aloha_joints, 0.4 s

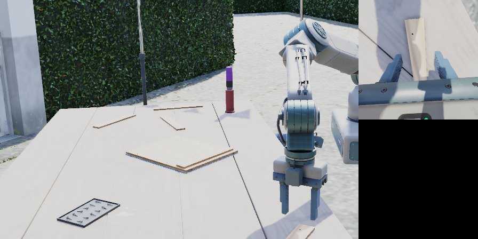R joints -47 67 43 64 -44 64 23, 315 607 70, 0 0 -100, -92 40 0, 58. Torso joints 504. Base. Camera 373 1703 574, 18 -95 -25, -98 -18 -4
[-0.814, 1.161, 0.750, 1.124, -0.761, 1.121, 0.406, 0.53, 0.504, 0.000, 0.000, 0.000]

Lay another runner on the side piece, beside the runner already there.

[-0.864, 1.285, 0.714, 0.980, -0.774, 1.107, 0.358, 0.53, 0.504, 0.000, 0.000, 0.000]
